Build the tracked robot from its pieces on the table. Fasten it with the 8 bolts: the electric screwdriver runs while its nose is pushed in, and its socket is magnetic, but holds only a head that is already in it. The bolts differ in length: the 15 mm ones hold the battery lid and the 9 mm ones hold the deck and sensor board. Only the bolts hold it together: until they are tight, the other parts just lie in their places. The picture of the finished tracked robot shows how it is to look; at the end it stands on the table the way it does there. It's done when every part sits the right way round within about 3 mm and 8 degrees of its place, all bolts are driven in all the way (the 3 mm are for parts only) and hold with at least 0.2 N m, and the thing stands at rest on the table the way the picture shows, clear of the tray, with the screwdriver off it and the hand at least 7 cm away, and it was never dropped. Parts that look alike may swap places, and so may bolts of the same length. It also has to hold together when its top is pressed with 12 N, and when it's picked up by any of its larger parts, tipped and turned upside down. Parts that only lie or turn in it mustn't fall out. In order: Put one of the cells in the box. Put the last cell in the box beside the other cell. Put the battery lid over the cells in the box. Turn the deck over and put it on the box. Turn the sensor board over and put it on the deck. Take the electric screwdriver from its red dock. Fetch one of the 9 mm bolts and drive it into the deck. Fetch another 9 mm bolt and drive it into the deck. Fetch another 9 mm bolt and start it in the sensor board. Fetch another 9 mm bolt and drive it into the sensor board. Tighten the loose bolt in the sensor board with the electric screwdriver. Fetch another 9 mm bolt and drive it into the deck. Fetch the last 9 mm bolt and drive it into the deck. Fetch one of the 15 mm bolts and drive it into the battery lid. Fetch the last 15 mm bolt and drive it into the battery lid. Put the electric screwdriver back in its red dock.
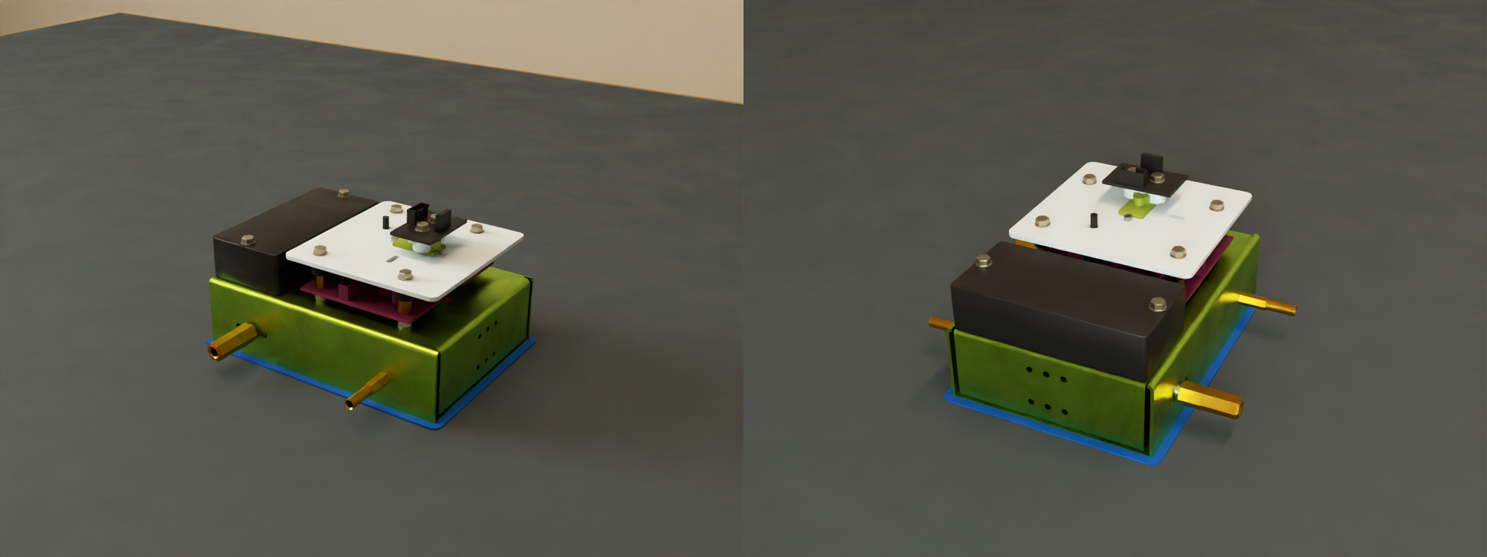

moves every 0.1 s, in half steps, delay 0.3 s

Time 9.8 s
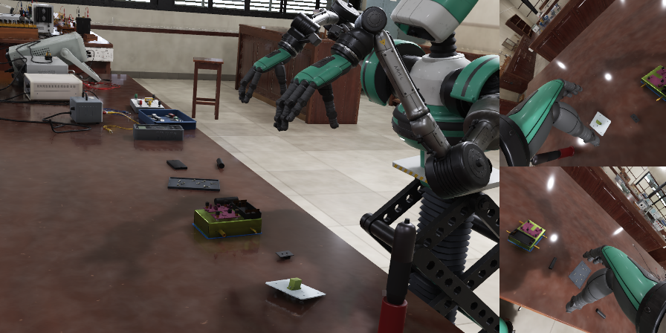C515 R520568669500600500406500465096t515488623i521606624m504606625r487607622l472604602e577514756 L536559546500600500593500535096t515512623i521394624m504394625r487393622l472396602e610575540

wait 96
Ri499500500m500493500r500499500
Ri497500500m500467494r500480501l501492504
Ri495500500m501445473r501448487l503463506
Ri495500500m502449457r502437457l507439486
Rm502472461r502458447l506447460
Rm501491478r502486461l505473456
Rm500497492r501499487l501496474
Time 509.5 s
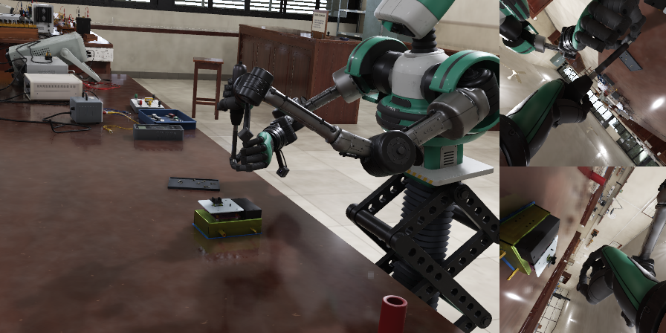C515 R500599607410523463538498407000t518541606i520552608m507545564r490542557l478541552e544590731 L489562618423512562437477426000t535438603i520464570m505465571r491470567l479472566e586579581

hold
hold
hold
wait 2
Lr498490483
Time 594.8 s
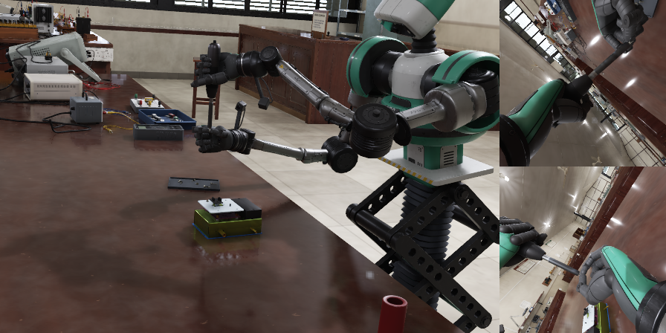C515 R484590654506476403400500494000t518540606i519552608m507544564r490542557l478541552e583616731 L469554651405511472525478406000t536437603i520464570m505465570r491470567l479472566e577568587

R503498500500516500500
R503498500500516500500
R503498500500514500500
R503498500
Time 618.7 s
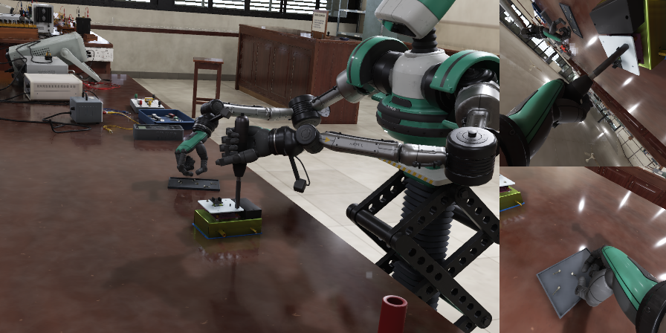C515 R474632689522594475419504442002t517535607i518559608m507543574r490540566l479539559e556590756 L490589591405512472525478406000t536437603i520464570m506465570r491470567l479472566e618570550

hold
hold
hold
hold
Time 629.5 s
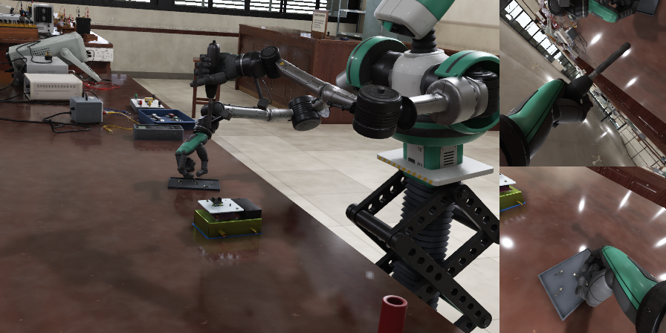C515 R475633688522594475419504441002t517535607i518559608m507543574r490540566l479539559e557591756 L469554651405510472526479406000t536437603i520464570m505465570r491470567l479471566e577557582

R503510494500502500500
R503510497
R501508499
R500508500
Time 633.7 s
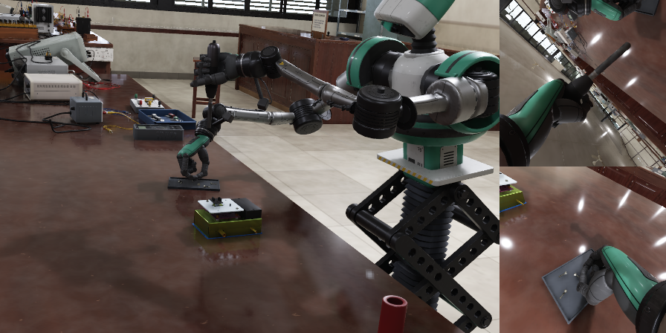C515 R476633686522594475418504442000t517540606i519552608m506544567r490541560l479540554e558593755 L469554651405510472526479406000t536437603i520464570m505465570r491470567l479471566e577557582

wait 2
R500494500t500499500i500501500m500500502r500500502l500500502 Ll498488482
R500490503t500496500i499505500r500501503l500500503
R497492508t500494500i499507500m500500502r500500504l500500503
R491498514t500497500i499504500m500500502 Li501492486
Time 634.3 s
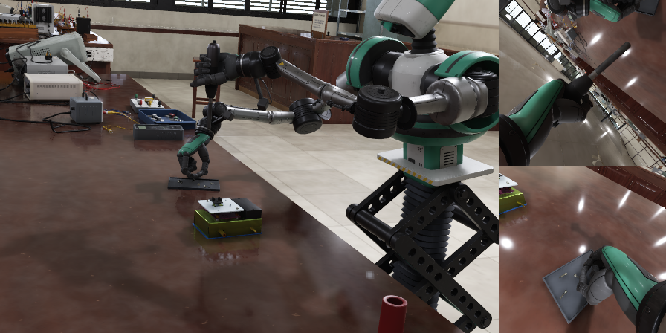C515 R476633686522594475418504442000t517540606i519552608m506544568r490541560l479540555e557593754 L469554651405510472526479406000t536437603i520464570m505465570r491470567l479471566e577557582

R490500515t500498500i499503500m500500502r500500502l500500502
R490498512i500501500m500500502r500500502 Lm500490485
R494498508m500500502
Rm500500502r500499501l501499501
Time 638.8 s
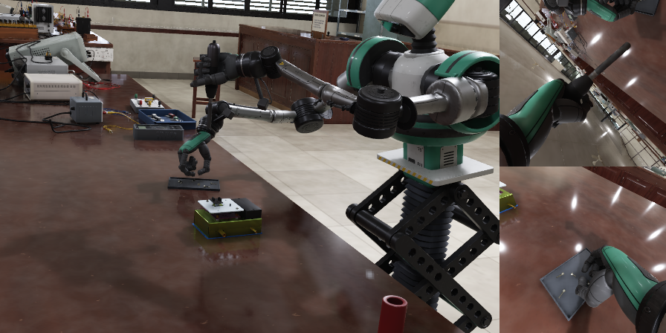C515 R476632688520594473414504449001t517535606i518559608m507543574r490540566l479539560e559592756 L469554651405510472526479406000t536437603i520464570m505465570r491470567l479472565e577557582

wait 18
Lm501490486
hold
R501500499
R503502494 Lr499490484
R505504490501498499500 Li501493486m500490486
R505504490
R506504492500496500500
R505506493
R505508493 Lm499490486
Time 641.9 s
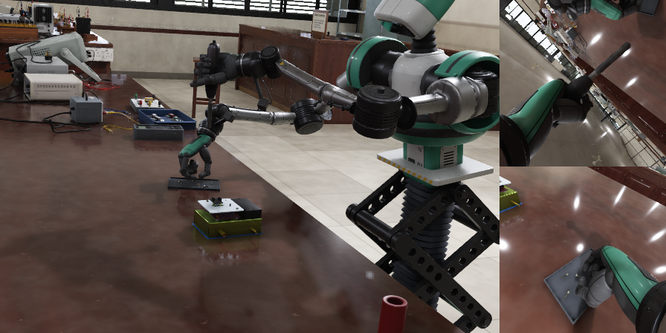C515 R477634685521594474415505447001t517535606i518559608m507543574r490540566l479539560e559593755 L469554651405510472526479406000t536437603i520464570m505465570r491470567l479472565e577557582

R501510499
R500510500
R500510500
R501510501
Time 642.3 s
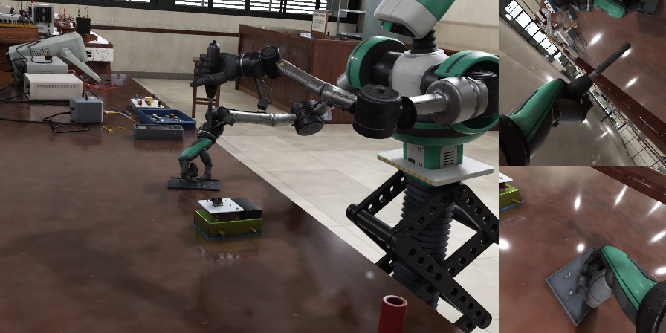C515 R478636684522594474416505446001t517535606i518559608m507543574r490540566l479539560e559594754 L469554651405510472526479406000t536437603i520464570m505465570r491470567l479472565e577557582

R500498500t500500501
R503498500i499501502
hold
R501500501 Lm500490486l499487483
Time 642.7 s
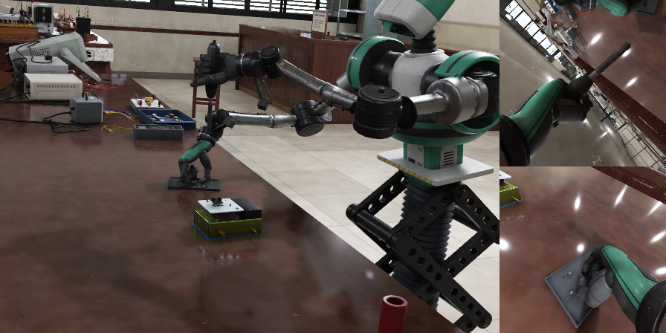C515 R477638684521594474416504446001t517535606i519558607m507543574r490540566l479539560e559594754 L469554651405510472526479406000t536437603i520464570m505465570r491470567l479472565e577557582

hold
hold
hold
hold
Rt500502499i500497499m500500499r500500499l500500499 Ll498488482
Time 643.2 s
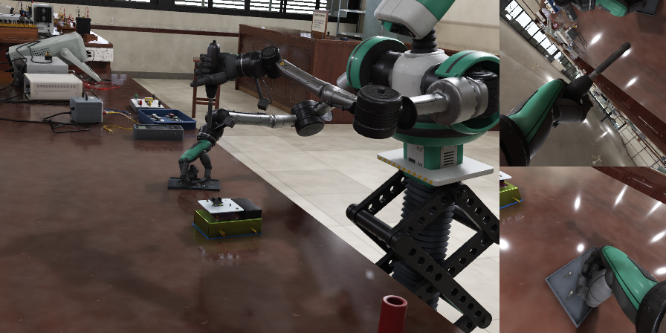C515 R477637684521594474416504446001t517535607i518559608m507543574r490540566l479539560e559594754 L469554651405510472526479406000t536437603i520464570m505465570r491470567l479471566e577557582

Rt501503498i501497498m500500497r500500497l500500497
R501502501
R501500501t500502499i500498499m500500497r500500497l501500497
Rm500500497r500500497l501501498
Rm500500497l500501498
Rm500500497r500501498
R500500500t500501500i500499500r500501498l500501499
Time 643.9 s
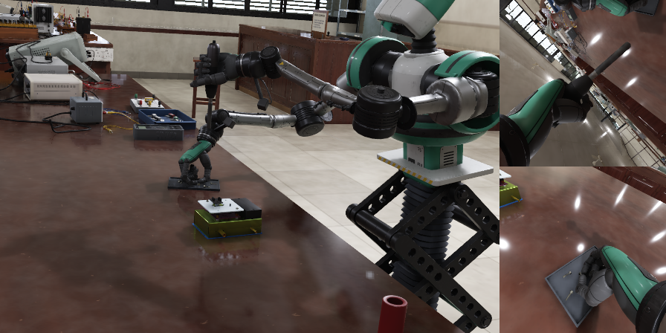C515 R478638684522594475416505446000t518538605i519556606m507543571r490540562l479539556e559594754 L469554651405510472526479406000t536437603i520464570m505465570r491470567l479471566e577557582

Rm500501498
R503502500t500501500r500501499l500500499
R503502500t500501500
R501504501t500501500i500499501
hold
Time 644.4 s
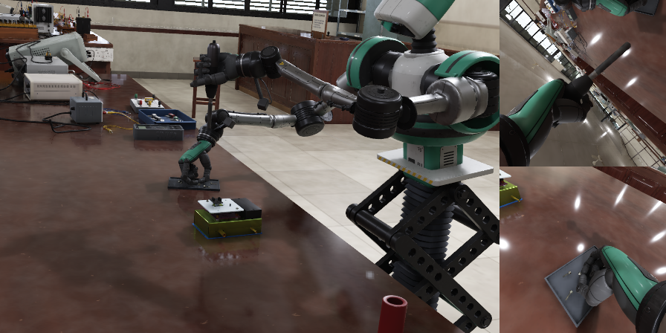C515 R477638684521594474416505446000t518539605i519554606m507544566r490541559l479541554e559594754 L469554651405510472526479406000t536437603i520464570m505465570r491470567l479471566e577557582

hold
Rt500501500
R503504500
Ri500499500
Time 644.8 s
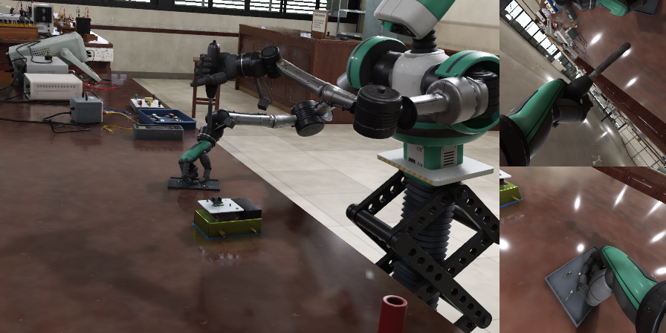C515 R477638684521594474416504446000t518540605i519554606m507544566r490542559l478540553e559594754 L469554651405510472526479406000t536437603i520464570m505465570r491470567l479471566e577557582

Rt500502500
R503502500
hold
hold
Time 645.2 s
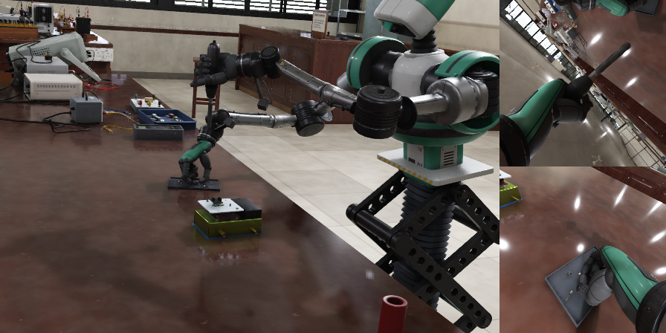C515 R477638684521594474416504446000t518540605i519554606m507544566r490542559l478540553e559594754 L469554651405510472526479406000t536437603i520464570m505465570r491470567l479471566e577557582

Ll498488482
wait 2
Re505514487
R501500499
R503496500
R503490500
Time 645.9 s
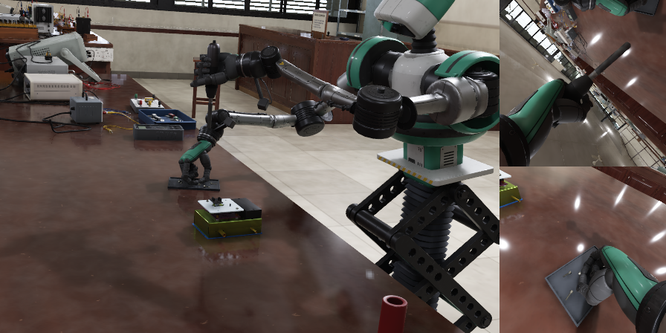C515 R478638685521594474416504446000t518540606i519554607m507544566r490542559l478540553e560595753 L469554651405510472526479406000t536437603i520464570m505465570r491470567l479471566e577557582

R500484500
R500480500m500500501
R499480501l501500501
R499484501r500500501
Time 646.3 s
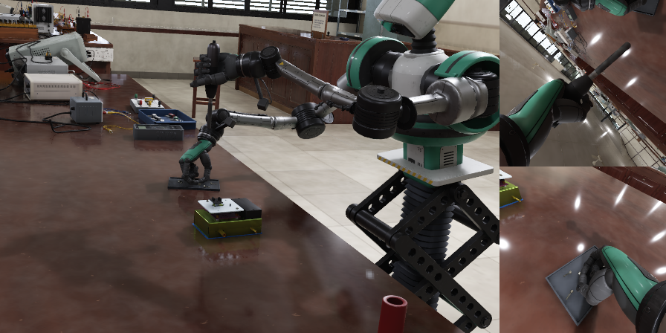C515 R478637684522594475416505446000t518540606i519554607m507544566r490542559l478540553e560596753 L469554651405510472526479406000t536437603i520464570m505465570r491470567l479471566e577557582

hold
hold
hold
hold
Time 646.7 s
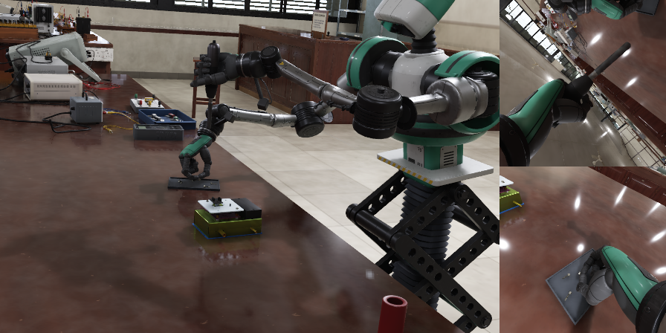C515 R477633685522594474416505446000t518540606i519554607m507544567r490542560l479540554e559595753 L469554651405510472526479406000t536437603i520464570m505465570r491470567l479471566e577557582

hold
hold
hold
Lr499490483
hold
hold
Ll499488482
hold
hold
hold
hold
hold
Lr499490484
hold
Ll498488482
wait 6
Ri500498499
hold
hold
hold
hold
hold
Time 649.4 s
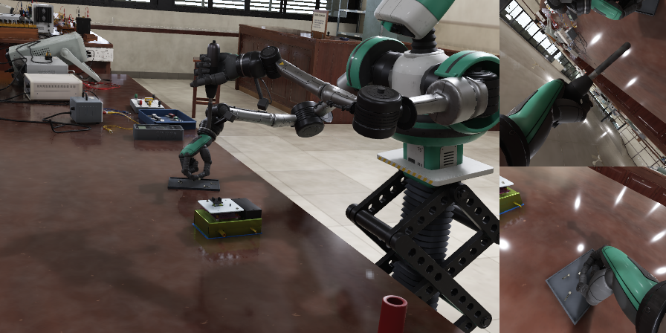C515 R477633685522594474416505446000t518540606i519554607m507544567r490542560l479540554e559595753 L469554651405510472526479406000t536437603i520464570m505465570r491470567l479471566e577557582

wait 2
R501494501
R501480499 Ll498488481
R501466499
R502456496496506501500
R503456494490514504500
R506468492487522504500
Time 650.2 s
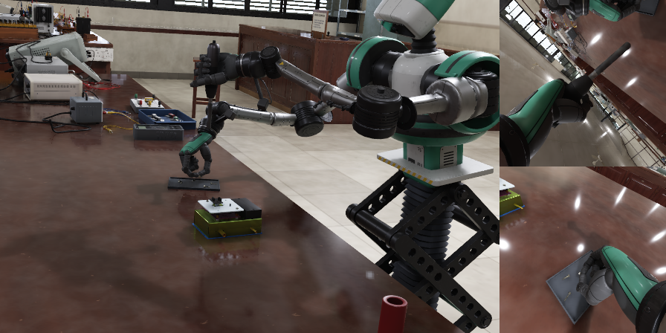C515 R478631684522594474416505446000t518540606i519554607m507544567r490542560l479540554e559595754 L469554651405510472526479406000t536437603i520464570m505465570r491470567l479472565e577557582

R506478489483526505500
R508484488481526506500 Ll499488482
R508486488481524506500
R508486488480522505500 Lr498490484
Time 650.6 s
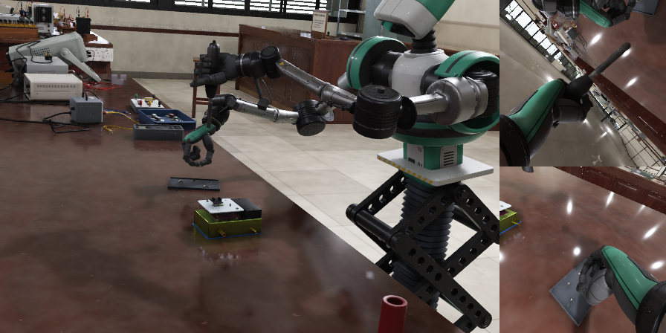C515 R478623683516593466410499457000t518540606i519554607m507544567r490542560l479540554e561594756 L469554651405510472526479406000t536437603i520464570m505465570r491470567l479472565e577557582

R508484488477522505500
R508484488476520506500
R508484488476518506500 Lr499490484
R506484486473516506500
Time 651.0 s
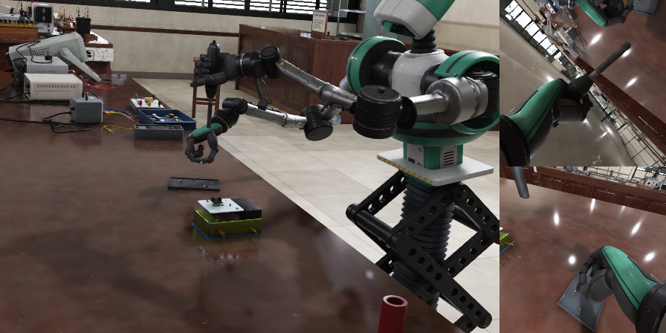C515 R479620679504587451404490474000t518540606i519554607m507544567r490542560l479540554e567598758 L469554651405510472526479406000t536437603i520464570m505465570r491470567l479472565e577557582

R506484486472514505500
R508486485470512503500 Ll498488482
R508486488470510503500 Ll499488482
R506486486470508503500 Ll498488482
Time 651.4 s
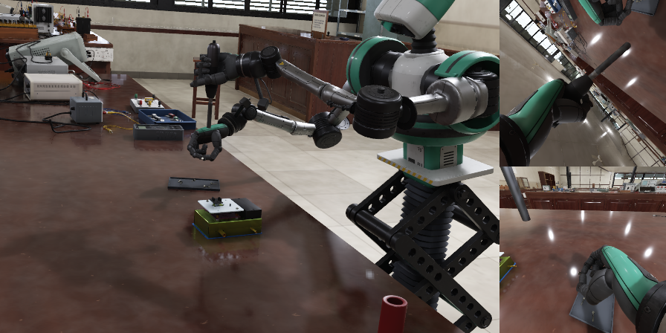C515 R480616676493574433402482491000t518540606i519554607m507544567r490542560l479540554e577605756 L469554651405510472526479406000t536437603i520464570m505465570r491470567l479472565e577557582

R505486487469506502500
R505488487467502500500
R505486487467500500500
R505486487467498500500
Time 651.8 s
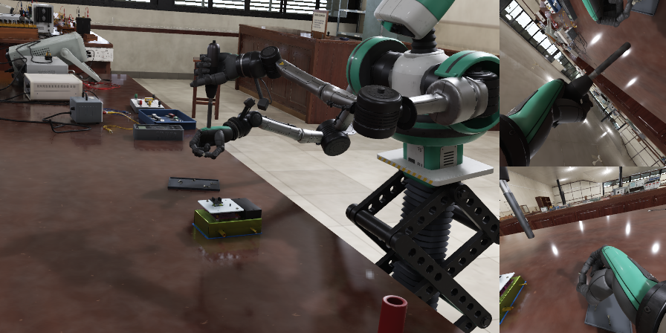C515 R481612673487560421402479500000t518540606i519554607m507544567r490542560l479540554e582608753 L469554651405510472526479406000t536437603i520464570m505465570r491470567l479472565e577557582

R503488486469496499500
R503486486469492496500
R503486486469490496500
R502488487470490495500 Lm501490486
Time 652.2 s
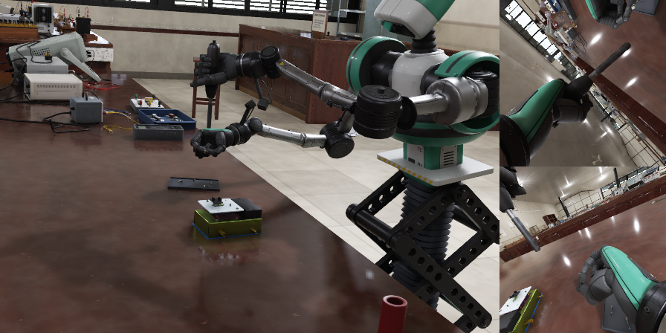C515 R481609669488539409402480505000t518540606i519554607m507544567r490542560l479540554e585610752 L469554651405510472526479406000t536437603i520464570m505465570r491470567l479472565e577557582

R503488486472488493500
R502486485473486492500
R502486485472484490500
R501488486474484489500 Lm500490486l499487482
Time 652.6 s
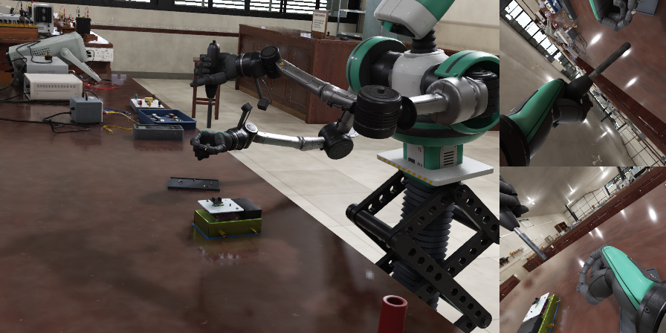C515 R482605666497516401401485501000t518540606i519554607m507544567r490542560l479540554e584611748 L469554651405510472526479406000t536437603i520464570m506465570r491470567l479472565e577557582

R502488487475482491500
R502486487476480489500
R502486487478480488500
R501486486481480488500 Lm499490486l498488482
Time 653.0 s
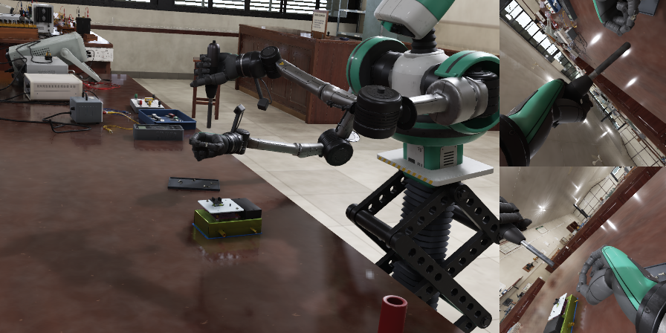C515 R482603663507499400401491493000t518540606i519554607m507544567r490542560l479540554e583614742 L469554651405510472526479406000t536437603i520464570m506465570r491470567l479471565e577557582

R502486482483480488500
R505482476486484491500
R508478471492490494500
R508476471
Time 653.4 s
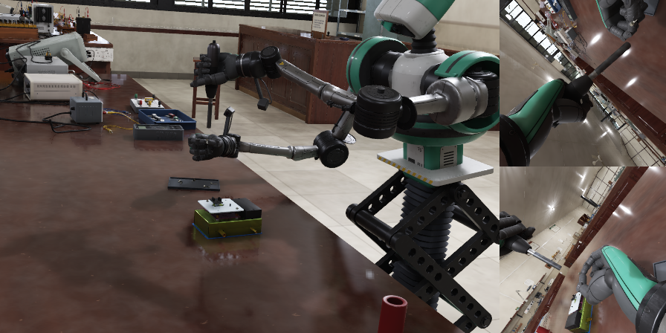C515 R483599660523481405403498477000t518540606i519554607m507544567r490542560l479540554e577614735 L469554651405510472526479406000t536437603i520464570m505465570r491470567l479472565e577557582

R508480476499500499500
R505488487 Lr499490485
hold
hold
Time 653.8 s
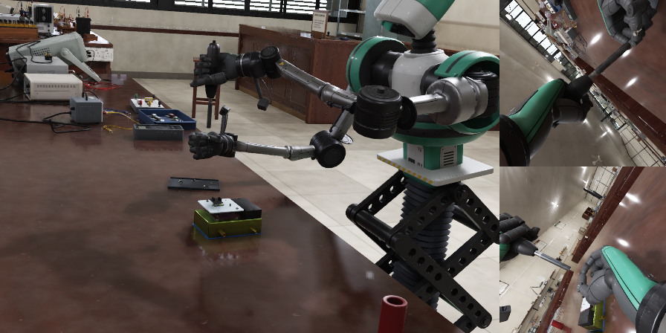C515 R485594655527476407404500473000t518540606i519554607m507544567r490542560l479540554e575614733 L469554651405510472526479406000t536437603i520464570m505465570r491470567l479472565e577557582

hold
hold
R503498500
hold
hold
Lm500490486
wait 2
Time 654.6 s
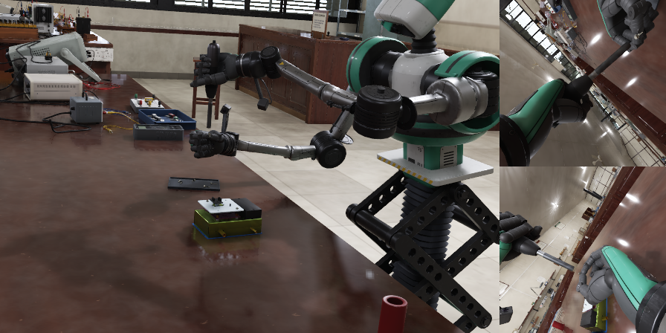C515 R485594653526476407404500473000t518540606i519554607m507544567r490542560l479540554e575614732 L469554651405510472526479406000t536437603i520464570m505465570r491470567l479471566e577557582

Ll498488483
hold
hold
hold
hold
hold
hold
Ll499488482
hold
hold
Lr499490484
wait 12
Ll498488483
hold
hold
hold
hold
hold
Ll498488482
R500498500500498500500i501497499
R500498500500490500500t500502499m500500499r500500499l500500499
R500498500500484500500t500503499m500500498r500500498l500501498
R497496500500480500500i500497498
R497496500500476500500m500500498r500501498
R499496501501476501500
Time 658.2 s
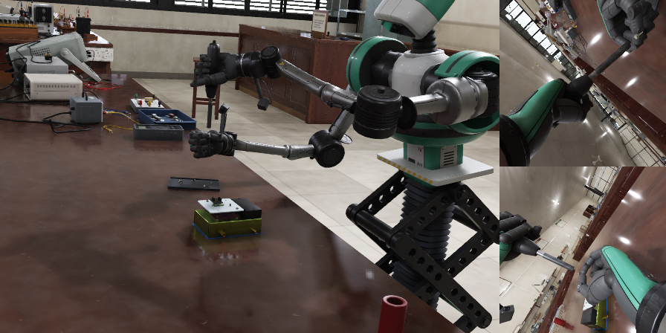C515 R485593653531476408405500468000t518540606i520553607m507544567r490542560l479540554e574613732 L469554651405510472526479406000t536437603i520464570m505465570r491470567l479471566e577557582

R499496501501476501500
R499496499500478500500
R499496499500482500500
Ll499488482
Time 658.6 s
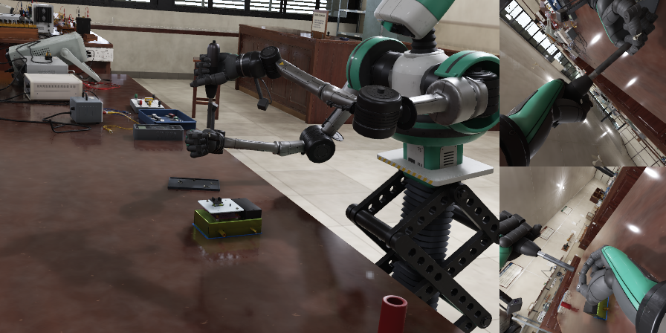C515 R485593654547476415413500451000t518540606i519553607m507544564r490543558l479541552e564609731 L469554651405510472526479406000t536437603i520464570m505465570r491470567l479471566e577557582

hold
R501498501l500500499
hold
hold
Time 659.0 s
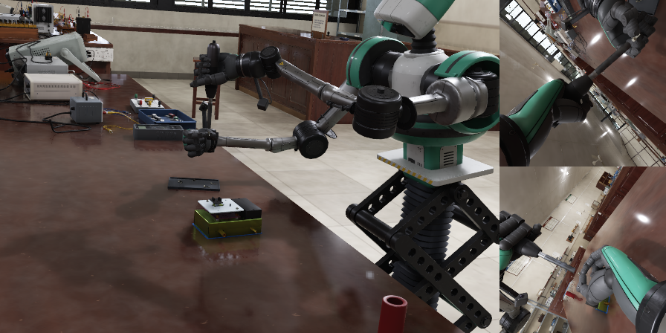C515 R485593654554476419417500444000t518540606i519553607m507544564r490543558l479541552e560606729 L469554651405510472526479406000t536437603i520464570m505465570r491470567l479471566e577557582

Ll498488482
hold
hold
hold
Rt500504498
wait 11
Lm501490485
hold
hold
hold
Lm500490486
hold
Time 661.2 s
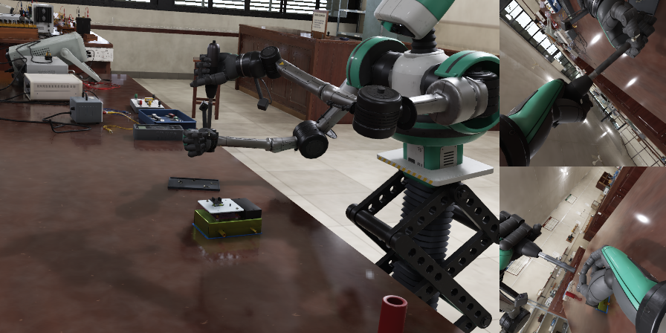C515 R485592654554476419417500445000t518540606i519553607m507544564r490543557l478541552e560606729 L469554651405510472526479406000t536437603i520464570m505465570r491470567l479471566e577557582

hold
hold
Lm499490486
hold
hold
Rt501504498
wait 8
R501496499500498500500
R501494499500496500500
R500494500500494500500
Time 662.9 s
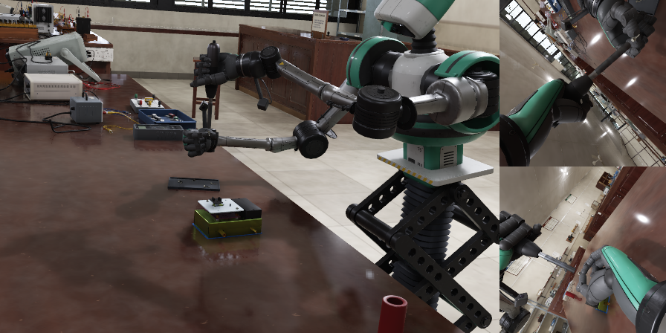C515 R485592654554476419417500445000t518540606i519553607m507544564r490543557l478541552e560606729 L469554651405510472526479406000t536437603i520464570m505465570r491470567l479471566e577557582

R500496500
R500494500500498500500
R501494499 Ll499488481
R501492499500506500500 Lm500490486
